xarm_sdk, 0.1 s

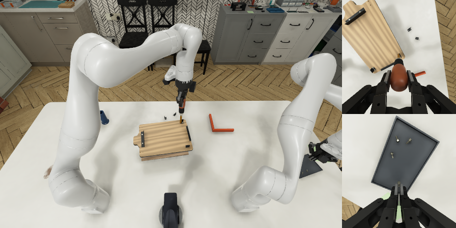R 251 -757 805, 0 0 -100, 74 67 0, 2. L 453 -62 1030, 0 -1 -100, 93 -35 0, 34. Camera -84 -1 1581, 63 -1 -77, -1 -100 0
right.set_servo_cartesian([251.5, -757.1, 805.3, -179.9, -0.1, 132.0])
right.set_gripper_position(17)
left.set_servo_cartesian([453.3, -61.6, 1030.2, 179.9, 0.4, 69.2])
left.set_gripper_position(342)

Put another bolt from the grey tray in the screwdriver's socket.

right.set_gripper_position(0)
left.set_servo_cartesian([453.2, -61.6, 1028.4, 179.3, 0.2, 69.2])
left.set_gripper_position(3)
